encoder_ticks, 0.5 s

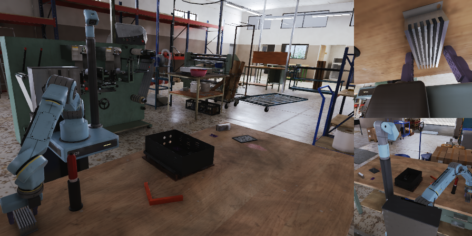R joints 25 61 -16 72 -11 70 -56, 555 -346 32, -21 0 -98, -3 -100 0, 53. Torso joints 481. Base. Camera 1324 -483 559, -66 70 -28, 72 70 4
2328,2738,1865,2864,1927,2842,1406,53,481,0,0,2048

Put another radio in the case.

2329,2741,1866,2863,1927,2840,1406,40,481,0,0,2048
